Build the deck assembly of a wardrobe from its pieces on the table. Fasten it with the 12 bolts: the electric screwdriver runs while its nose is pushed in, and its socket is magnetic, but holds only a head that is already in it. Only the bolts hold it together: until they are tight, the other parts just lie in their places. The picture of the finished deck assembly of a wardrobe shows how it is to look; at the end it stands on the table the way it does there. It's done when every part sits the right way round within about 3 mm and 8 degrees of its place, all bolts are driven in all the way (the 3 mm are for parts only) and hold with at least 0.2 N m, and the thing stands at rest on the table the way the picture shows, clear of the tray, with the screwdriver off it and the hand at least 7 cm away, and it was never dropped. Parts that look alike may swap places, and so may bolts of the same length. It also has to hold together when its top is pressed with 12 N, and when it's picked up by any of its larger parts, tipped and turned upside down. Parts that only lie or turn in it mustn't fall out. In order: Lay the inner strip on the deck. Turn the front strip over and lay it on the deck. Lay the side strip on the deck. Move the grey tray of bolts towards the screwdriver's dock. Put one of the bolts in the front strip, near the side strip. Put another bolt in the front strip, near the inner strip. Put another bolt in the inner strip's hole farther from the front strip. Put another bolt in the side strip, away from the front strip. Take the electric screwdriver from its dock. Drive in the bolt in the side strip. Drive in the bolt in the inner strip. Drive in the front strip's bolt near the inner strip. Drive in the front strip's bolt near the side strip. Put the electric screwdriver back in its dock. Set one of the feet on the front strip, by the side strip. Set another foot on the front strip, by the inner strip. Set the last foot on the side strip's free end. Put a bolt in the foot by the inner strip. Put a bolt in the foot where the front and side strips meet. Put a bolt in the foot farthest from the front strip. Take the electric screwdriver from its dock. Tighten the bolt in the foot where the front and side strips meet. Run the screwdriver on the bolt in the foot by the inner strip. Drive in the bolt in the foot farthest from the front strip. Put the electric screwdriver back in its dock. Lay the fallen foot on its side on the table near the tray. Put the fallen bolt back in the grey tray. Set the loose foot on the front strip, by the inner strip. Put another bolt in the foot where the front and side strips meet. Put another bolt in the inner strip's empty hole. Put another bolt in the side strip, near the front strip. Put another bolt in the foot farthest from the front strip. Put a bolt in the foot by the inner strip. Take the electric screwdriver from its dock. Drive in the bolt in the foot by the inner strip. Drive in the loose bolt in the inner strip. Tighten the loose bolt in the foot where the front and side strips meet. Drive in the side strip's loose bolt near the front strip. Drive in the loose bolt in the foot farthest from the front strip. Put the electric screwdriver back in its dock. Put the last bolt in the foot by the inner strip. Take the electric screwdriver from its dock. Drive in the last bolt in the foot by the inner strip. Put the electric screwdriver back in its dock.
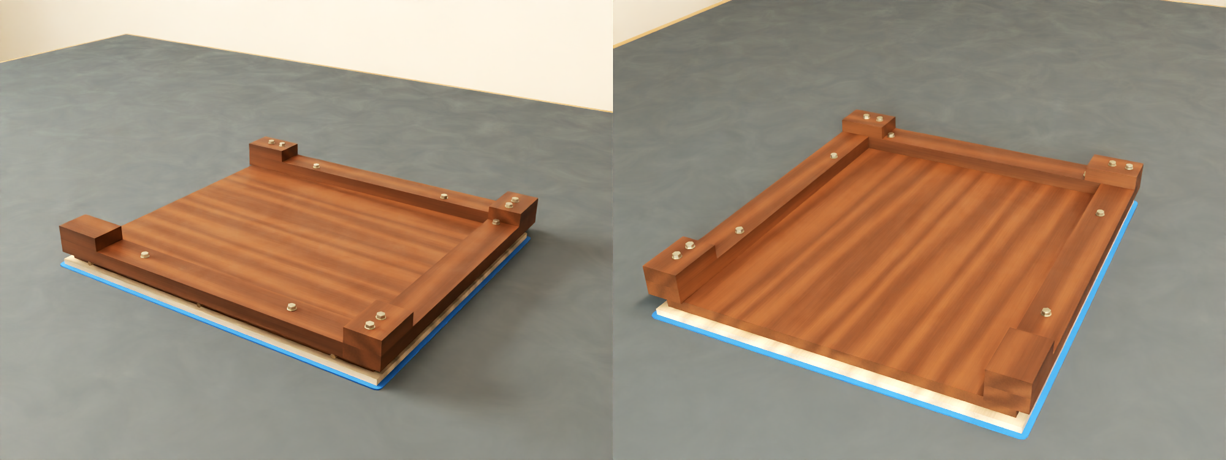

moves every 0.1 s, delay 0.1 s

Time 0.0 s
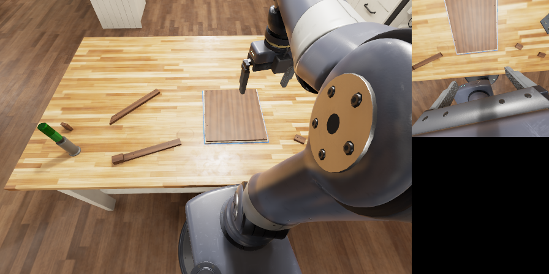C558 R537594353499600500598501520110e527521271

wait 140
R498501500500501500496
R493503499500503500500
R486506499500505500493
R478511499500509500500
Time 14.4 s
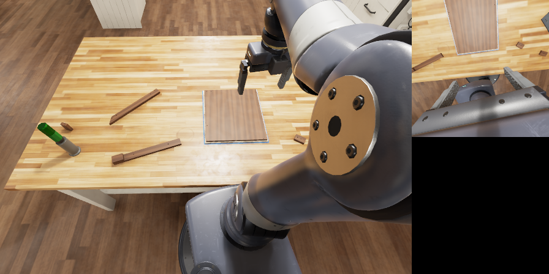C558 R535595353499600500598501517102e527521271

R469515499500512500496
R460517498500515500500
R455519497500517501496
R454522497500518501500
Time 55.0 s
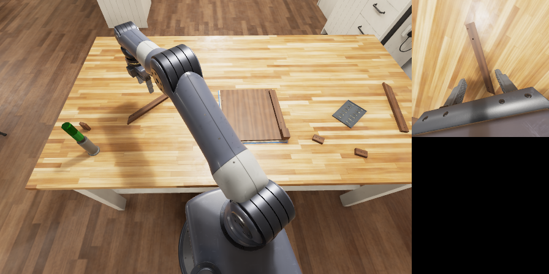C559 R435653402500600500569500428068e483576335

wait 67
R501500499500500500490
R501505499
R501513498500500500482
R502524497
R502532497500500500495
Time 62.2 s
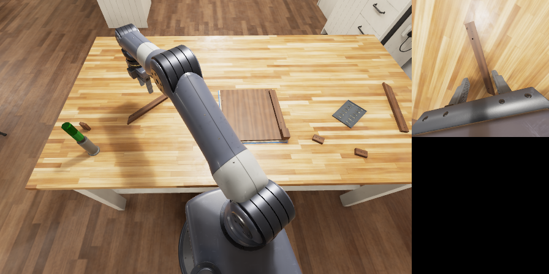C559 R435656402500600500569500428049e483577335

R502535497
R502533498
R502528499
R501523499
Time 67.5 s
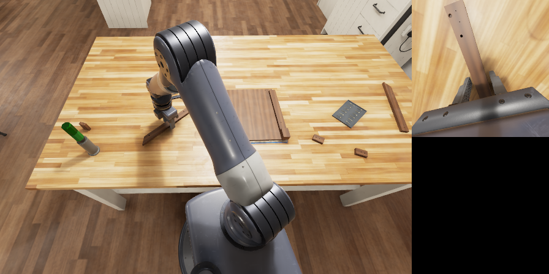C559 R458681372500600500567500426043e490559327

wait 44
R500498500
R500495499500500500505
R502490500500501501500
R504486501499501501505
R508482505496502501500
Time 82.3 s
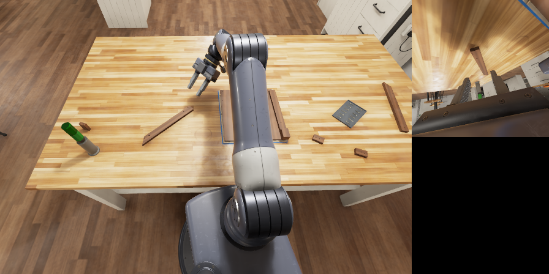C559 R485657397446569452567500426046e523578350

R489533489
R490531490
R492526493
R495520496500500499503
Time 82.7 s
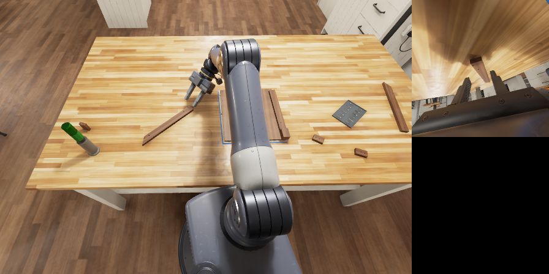C559 R481671393446569452567500426046e520582352

R498515498
R500511499500500500497
R501507501
R501504501
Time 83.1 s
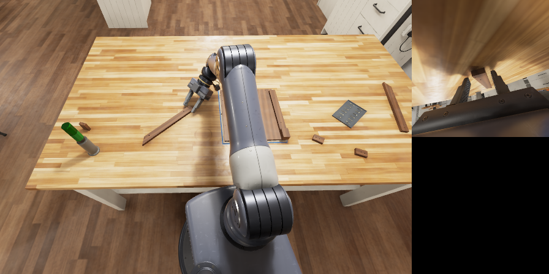C559 R479678392447569451567500426047e519587353

hold
R500500499
R500499499500500500474
hold
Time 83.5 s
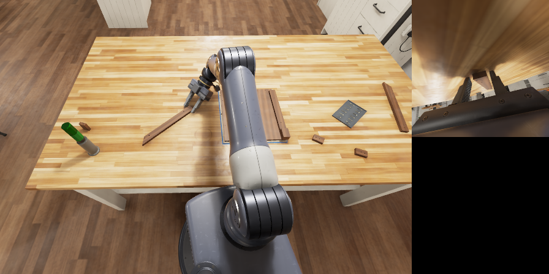C559 R479680392447569451567500426044e519588354

hold
hold
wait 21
R500498499
R500495499
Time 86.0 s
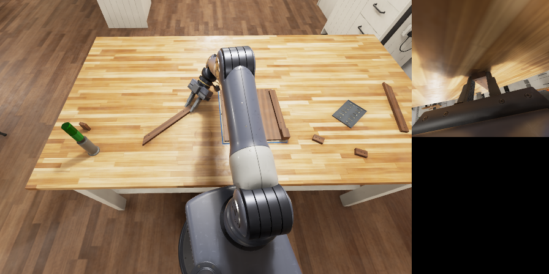C559 R479680392447569451567500426028e519588354

R500489499501500500500
R500482497502500499500
R499475496503500497500
R498468494505500494500
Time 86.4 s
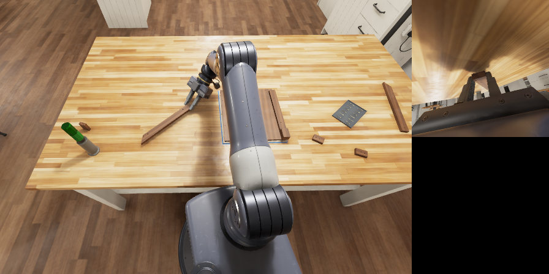C558 R480668396449572453568500426028e520576356

R497465494507500492500
R495462495509499491500
R496461496510499490500
R497459496510500488500
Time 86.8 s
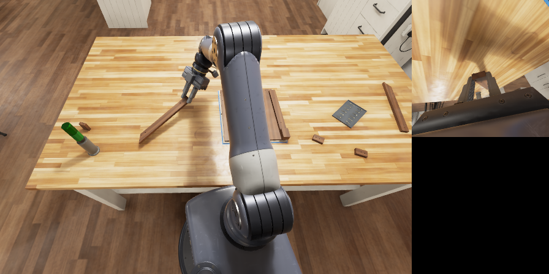C559 R477657390460584464568501426028e515563340

R497458496510500488500
R495457496511500488500
R494458495512500487500
R494459495513500486500
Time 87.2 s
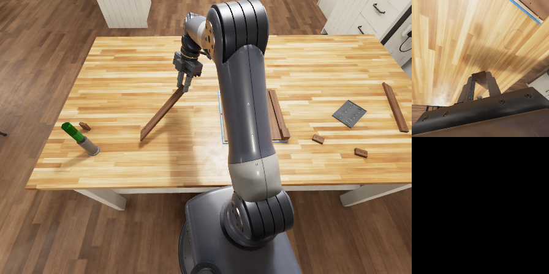C559 R475639388477595479567500426028e511548326

R494459494514500485500
R493460493515500484500
R493461493516500483500
R495463493517500481500
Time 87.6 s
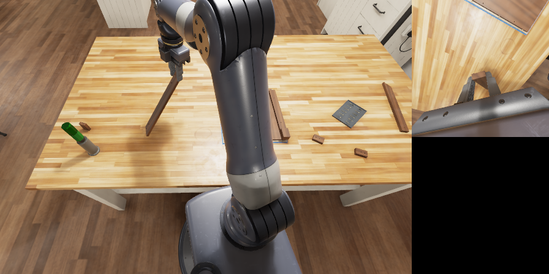C559 R472623386499600499567500426028e509541315

R495465492519500479500
R493469491520500479500
R491473490521500478500
R491479491521500477500
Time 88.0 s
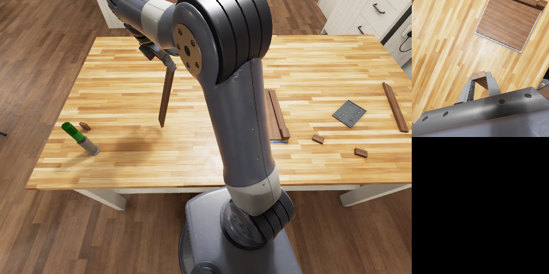C559 R469609383530592527567500426028e504536303

R492489491520500478500
R491498491520500478500
R490507491520500478500
R489517491520500478500
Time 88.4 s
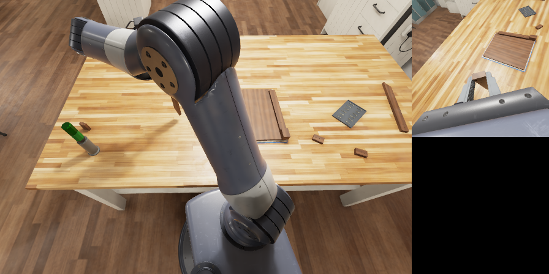C559 R465606379557564551567500426028e494537298

R490523490518500480500
R493524490515500484500
R496520491512500488500
R497515494508500492500
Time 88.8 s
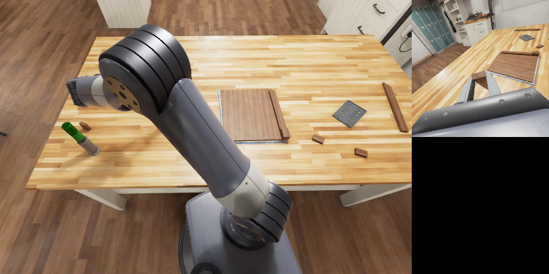C559 R461616375570531564567500426028e480547300

R498508497504500495500
R500503499
hold
hold
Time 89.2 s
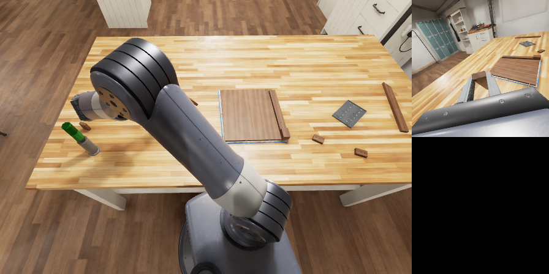C559 R460619374572523565567500426028e474552301

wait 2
R501500499500500500507
R501501499
R502502500
R502505500
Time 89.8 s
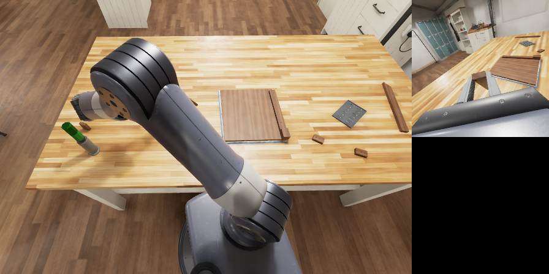C559 R460620374572523565567500426028e474552302

R502508500
R499511498500500501500
R496513496499500502500
R492514491497500504500
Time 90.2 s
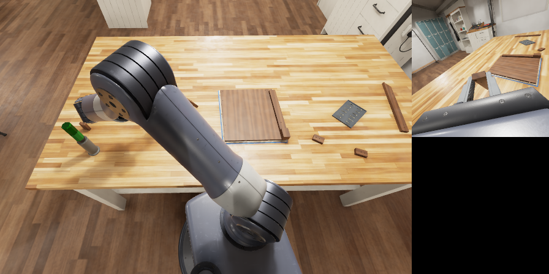C559 R460623374572523565567500426029e472554302

R488516487494500506500
R484519484492500509507
R482520482491500510500
R482521482491500510500
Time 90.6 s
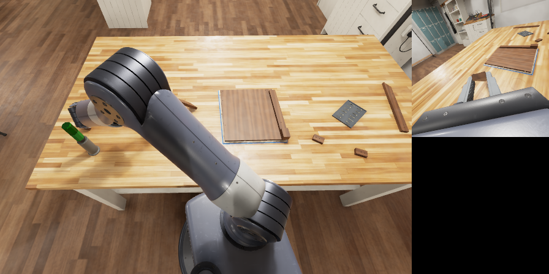C559 R454630368570534563567500426028e470556301

R482523483491500510500
R483525483491500510500
R485525483490500511500
R487525485490500511500
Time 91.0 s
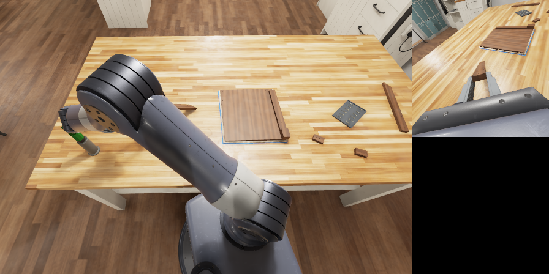C559 R445642360563554556567500426029e467557298

R487527486490500511500
R487530487491500510500
R488531488491500511500
R489531490490500511500
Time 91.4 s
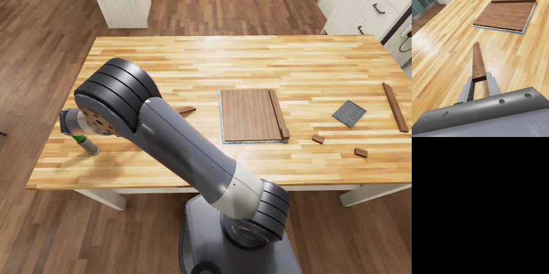C559 R439655354553570548567500426029e466559298

R490532492490500511500
R491532493490500510500
R493532493491500510500
R495527494492500510500
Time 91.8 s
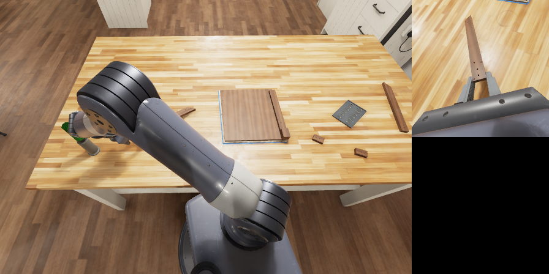C559 R434669350542583536567499425029e465562302

R496520495493500508500
R497515496494500507500
R499513497495500506500
R500509499496500505500
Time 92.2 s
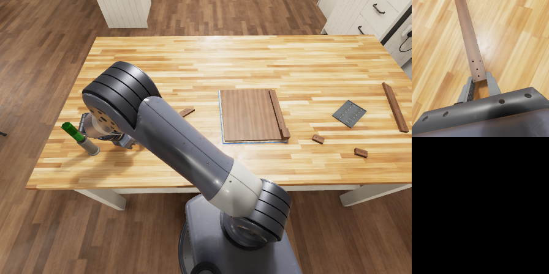C559 R432677349533590529567500425029e465563304

R500506500497500503500
R500503499
R501501499499500501500
hold
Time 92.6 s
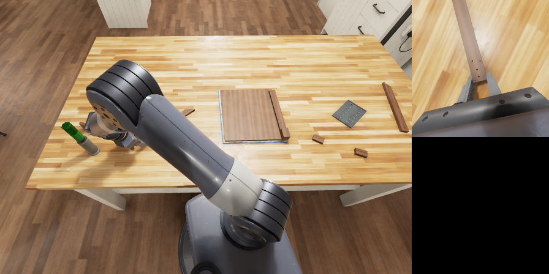C559 R432681348528593525567499425029e465564305

R501499500
hold
hold
R501499500500500500515
hold
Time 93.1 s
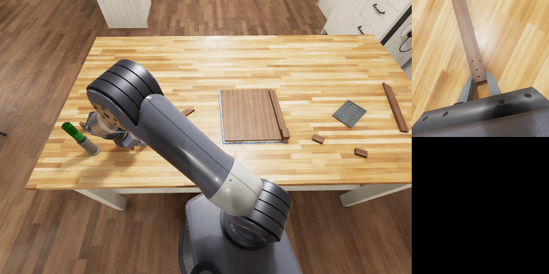C559 R432681348528593524567499425029e465564305

hold
hold
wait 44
R501499499
R501497499
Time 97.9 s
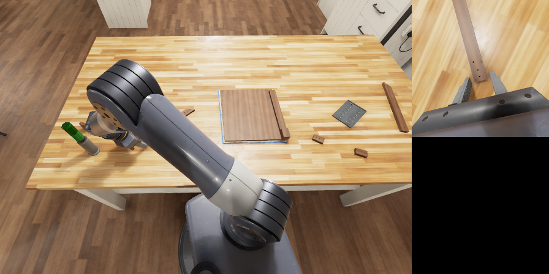C559 R432681348528593524567499425044e465564305

R502493500500500500505
R503487502499500501500
R506481504498500502512
R511476508496500503500
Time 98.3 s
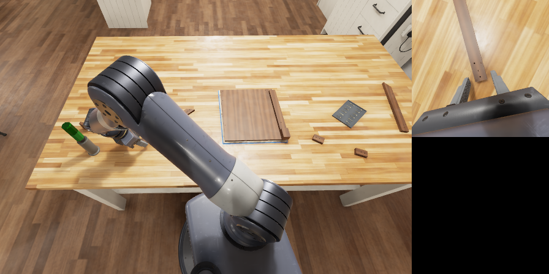C559 R433675349527594523567499425056e468560305

R516473512493501504507
R521470517491501506500
R523469520490501508505
R524468523491501510500
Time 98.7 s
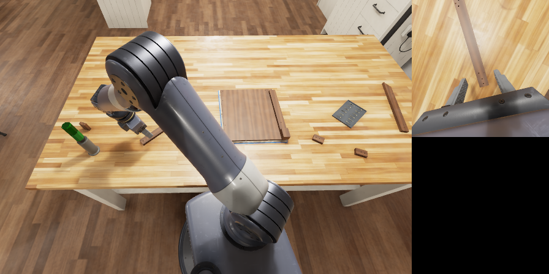C559 R441663356518598510566496425068e481551309

R522470522492500511500
R520471520493499510500
R516476516495499508500
R512484510498500506500
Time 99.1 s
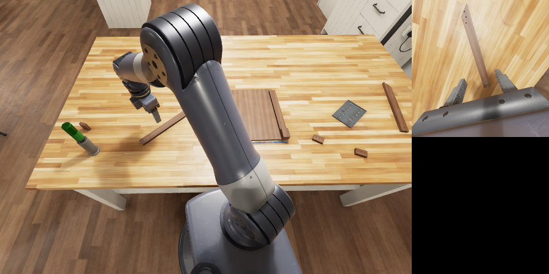C559 R448652364505600501567498426068e490546311

R508491505499500504500
R504496502
hold
hold
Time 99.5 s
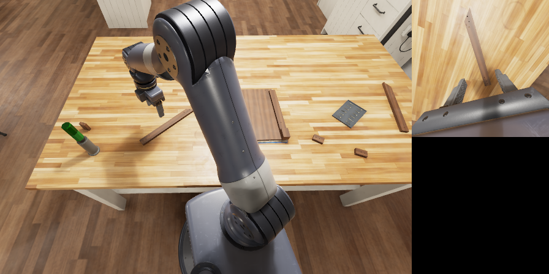C559 R451649367500600500567500426068e495544311

hold
hold
hold
R501499499
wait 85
R501501500500500500491
R502507500
R504514500500500500485
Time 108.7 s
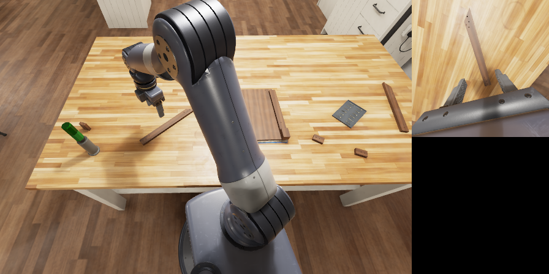C559 R451649367500600500567500426060e495544312

R507525501
R509535504500501500494
R510541506
R510541506
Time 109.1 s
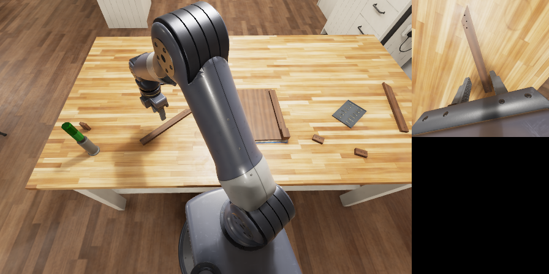C559 R454662368500600499566499425044e492550318

R507534504
R505526503
R503520502
R502515501
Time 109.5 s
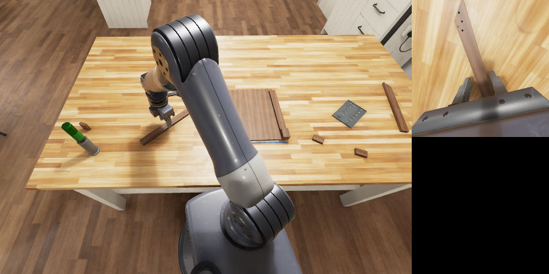C559 R456676370500600499566499425044e490555323

R501511500
R500507500
R500502500
hold
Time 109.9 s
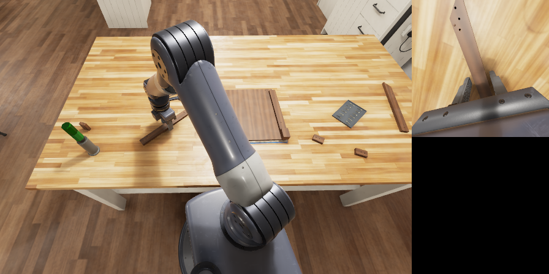C559 R456681370500600499566499425044e489559325

R501499499501500500474
hold
hold
hold
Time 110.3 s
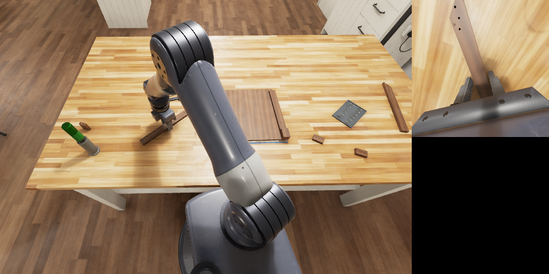C559 R456681370500600500566500425030e488558325

hold
hold
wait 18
R501495499
R502491500
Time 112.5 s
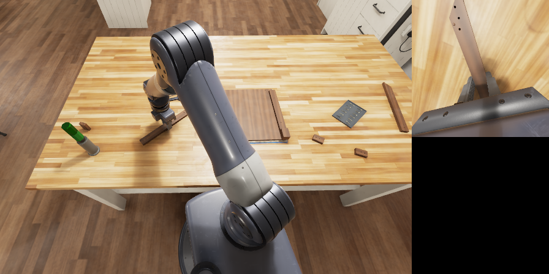C559 R456681370500600500566500425028e488558325

R507486502500497500500
R512482504499492500500
R521480507499485500500
R530479511500478500500
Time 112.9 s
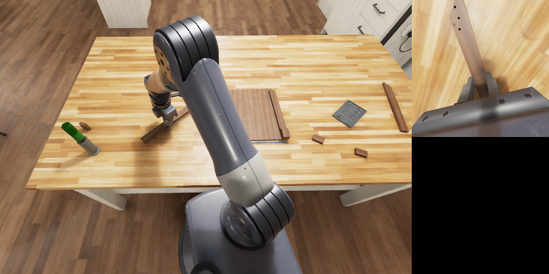C559 R460675372500600500573500431028e493554324

R540483513500472500500
R547487515500467500500
R550490515500464500500
R549491515500464499500
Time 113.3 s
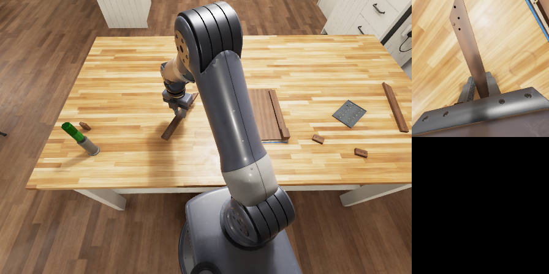C559 R477668378499600500595501469028e505549324

R550490517500463499500
R551489519500463499500
R550490519501464500500
R549492518501464500500
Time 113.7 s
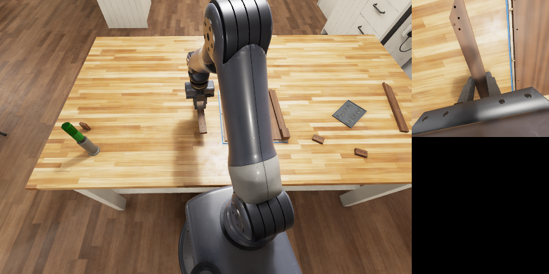C559 R496665384500600500598500517028e513547326

R550492517500464499500
R550491517500464499500
R552491518500463499500
R551492518500465499500
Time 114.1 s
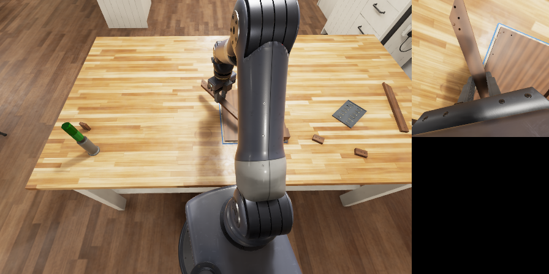C559 R518661393499600500575500567028e525547328

R551490518500464499500
R549488518500464499500
R544489516500468500500
R538491514501473500500
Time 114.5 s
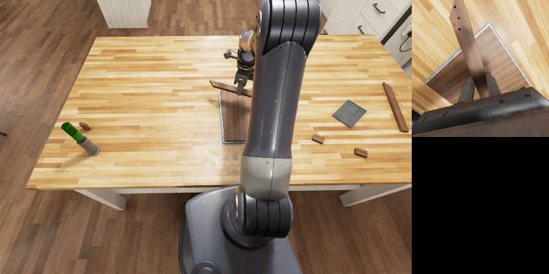C559 R543656402499600500524500597028e537551332

R527494509501480499500
R517496505500487499500
R507498502500494500500
hold
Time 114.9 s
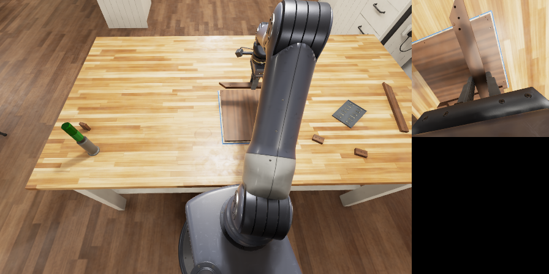C559 R552655405499600500499500600028e541553333

hold
hold
hold
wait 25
R500501503
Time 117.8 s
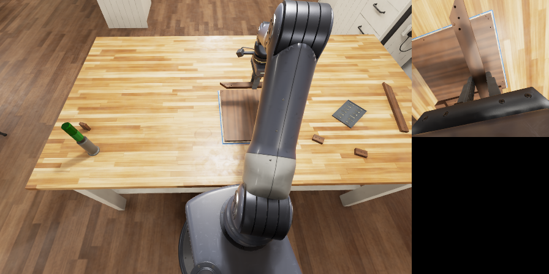C559 R553655405499600500498500600028e541553333

R500505507
R500512513
R499519520
R498524525
